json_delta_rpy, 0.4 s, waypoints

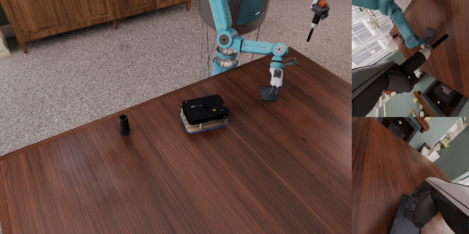R 561 -220 775, 4 -5 -100, 63 -77 6, 0, tips 18 38 106, 19 51 108, 6 45 64. L 550 44 1121, 95 -16 -27, 23 94 24, 0, tips 37 -65 102, 20 -34 73, 5 -34 72. Base. Camera 1139 -1228 1698, -57 40 -72, 57 82 0

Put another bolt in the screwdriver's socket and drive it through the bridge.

{"right": {"position": {"x": -10.2, "y": 6.0, "z": 29.1}, "rotation": {"roll": -8.8, "pitch": 1.5, "yaw": 8.2}, "thumb": {"thumb_x": 0.4, "thumb_y": 3.2, "thumb_z": -1.5}, "index": {"index_x": 0.9, "index_y": -2.9, "index_z": -2.2}, "middle": {"middle_x": 0.0, "middle_y": 0.1, "middle_z": 0.0}}, "left": {"position": {"x": -0.3, "y": 0.1, "z": 0.7}, "rotation": {"roll": 0.1, "pitch": 0.3, "yaw": 0.0}, "thumb": {"thumb_x": -2.7, "thumb_y": -6.3, "thumb_z": -3.5}, "index": {"index_x": 2.0, "index_y": -12.0, "index_z": -18.0}, "middle": {"middle_x": 0.8, "middle_y": -9.0, "middle_z": -19.1}}, "base": {"forward": 0.0, "left": -0.1, "turn_left": 0.0}}
